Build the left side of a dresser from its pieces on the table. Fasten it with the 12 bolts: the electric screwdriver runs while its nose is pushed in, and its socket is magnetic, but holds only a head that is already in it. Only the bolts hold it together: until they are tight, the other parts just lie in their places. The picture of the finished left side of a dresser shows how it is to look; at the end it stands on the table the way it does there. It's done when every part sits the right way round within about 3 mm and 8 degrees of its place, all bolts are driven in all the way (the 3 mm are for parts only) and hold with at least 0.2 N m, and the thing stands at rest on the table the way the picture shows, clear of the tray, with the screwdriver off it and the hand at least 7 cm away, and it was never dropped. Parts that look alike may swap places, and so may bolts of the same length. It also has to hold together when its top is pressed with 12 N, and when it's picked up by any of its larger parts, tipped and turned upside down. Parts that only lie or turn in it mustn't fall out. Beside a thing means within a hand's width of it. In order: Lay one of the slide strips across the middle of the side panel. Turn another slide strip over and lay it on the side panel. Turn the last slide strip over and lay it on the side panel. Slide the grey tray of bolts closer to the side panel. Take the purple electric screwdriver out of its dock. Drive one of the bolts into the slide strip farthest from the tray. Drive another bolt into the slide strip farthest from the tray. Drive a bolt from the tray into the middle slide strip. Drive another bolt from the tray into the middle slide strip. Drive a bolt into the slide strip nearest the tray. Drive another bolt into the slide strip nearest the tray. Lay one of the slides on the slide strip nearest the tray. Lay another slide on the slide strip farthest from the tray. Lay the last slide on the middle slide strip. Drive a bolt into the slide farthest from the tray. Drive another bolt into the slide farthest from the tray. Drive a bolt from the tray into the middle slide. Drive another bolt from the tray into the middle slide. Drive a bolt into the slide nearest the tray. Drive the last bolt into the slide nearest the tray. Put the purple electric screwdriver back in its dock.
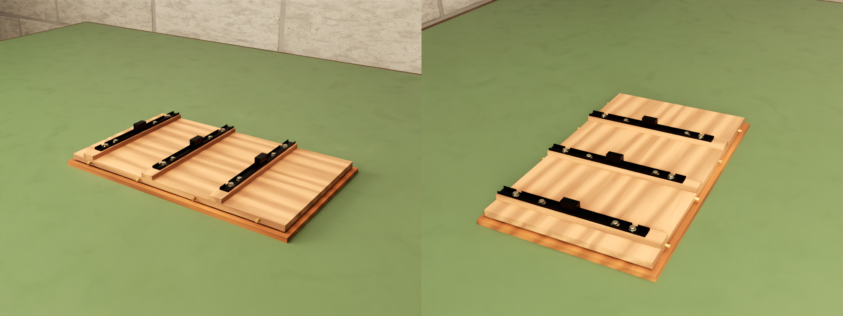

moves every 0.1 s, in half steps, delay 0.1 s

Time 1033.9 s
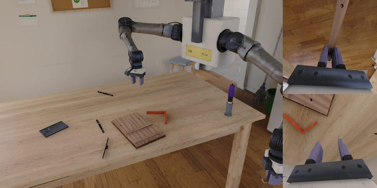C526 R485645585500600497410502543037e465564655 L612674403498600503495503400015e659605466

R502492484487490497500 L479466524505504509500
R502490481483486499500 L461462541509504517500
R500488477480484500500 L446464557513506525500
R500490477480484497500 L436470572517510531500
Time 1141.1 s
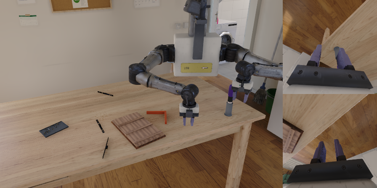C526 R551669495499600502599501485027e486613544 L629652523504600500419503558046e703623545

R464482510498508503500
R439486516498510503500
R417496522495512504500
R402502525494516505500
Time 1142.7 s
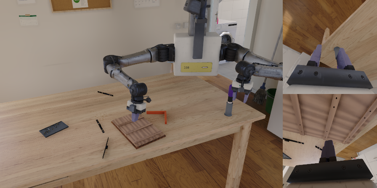C526 R473672514482598490582509443000e441612591 L629653523504600500419503559046e704623545

R398510530494518505500
R398508530494516505500
R399508528492516507500
R399510528494518508500
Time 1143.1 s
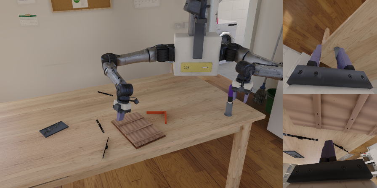C526 R452674520477596487574509433000e437612605 L629652522504600500419503559046e703623545

R398508527495518506500
R398508527494516505500
R396514526492516507500
R395516525492518507500
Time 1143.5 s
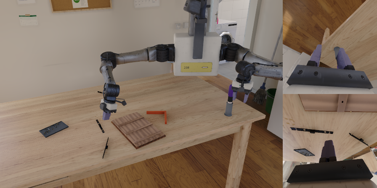C526 R429676526471595486564508423000e435613614 L629652522504600500419503558046e703622545

R393510523494518505500
R393506523494518505500
R396508523492518507500
R398512524494516508500
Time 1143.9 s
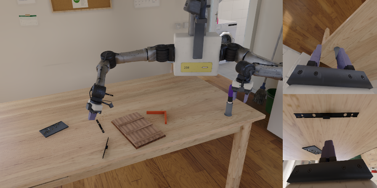C526 R406678531465593486553506415000e434613617 L629652522504600500419503558046e703622545

R398514524494516508500
R399512523492518507500
R399510525492518507500e502502484
R399510525494516505500
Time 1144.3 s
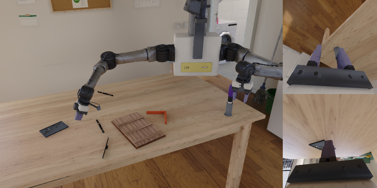C526 R384681537459590486541504409000e435614615 L629652522504600500419503558046e703622545

R397510521494516505500
R404510516494516505500
R417506516495514506500
R436504514495512506500
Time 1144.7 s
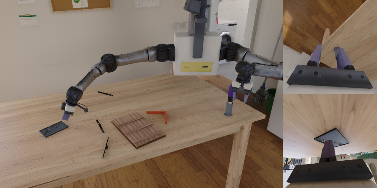C526 R363683542454588487530501404000e437618606 L629653522504600500419504558046e704622546

R457504510496508505500
R475504506499504502500
hold
hold
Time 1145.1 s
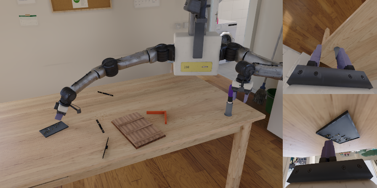C526 R354684545452587488525500403000e439622600 L629652522504600500419504558046e704622546

R501502498
hold
hold
hold
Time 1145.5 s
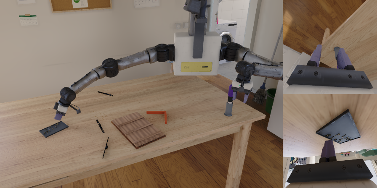C526 R354684544452587488525500403000e439622600 L629652522504600500419503558046e704622546

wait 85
R500502503
R502506504
R502510504
R500510503
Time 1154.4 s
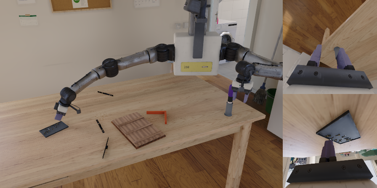C526 R354685545452587488525500403000e439622601 L629652522504600500419503559046e704622546

R500510503499500502500
R502510504
R501510506
R502510504
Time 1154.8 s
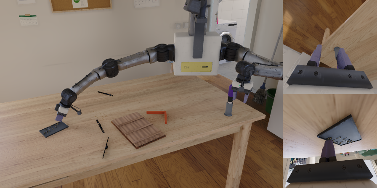C526 R355687546451586488525500403000e439623602 L629652522504600500419503559046e704622546

R502510501
R502508501
R500508500
R499510502
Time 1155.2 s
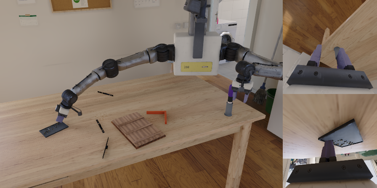C526 R355689546451586488525500403000e439624602 L629652522504600500419503558046e704622546

R500510500
R500510500
R501510498
R501508498
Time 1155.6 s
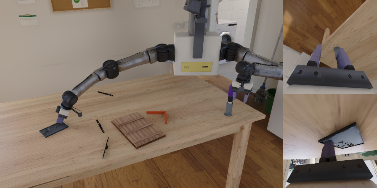C526 R355691546451586488525500403000e440625600 L629652522504600500419503558046e704622546

R500500500
hold
hold
hold
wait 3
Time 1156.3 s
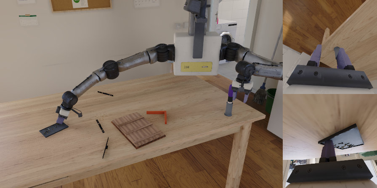C526 R355691546451586488525500403000e440625600 L629652522504600500419503558046e704622546

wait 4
R502502501
R502504501
R503506502501500498500
R505508504
R508508506501500496500
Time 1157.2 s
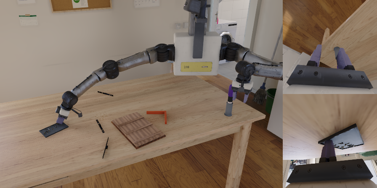C526 R355691546451587488525500403000e440625601 L629652522504600499419503558046e704622546

R511508511
R513510515502502494500
R516510518
R521510522503504492500
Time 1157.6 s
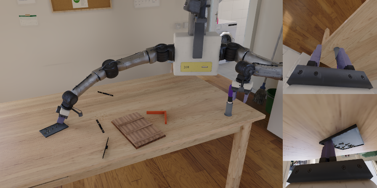C526 R356691547454588488524499403000e438624604 L629652522504600499419503558046e704622546

R525510527505506491500
R525510527505504491500
R522510524506504492500
R518510519
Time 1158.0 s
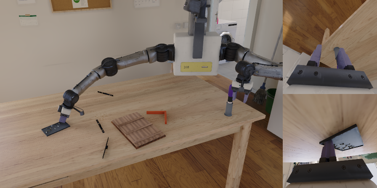C526 R359692550457590489521499402000e437622608 L629652522504600499419503558046e704622546

R515508517504502495500
hold
hold
hold
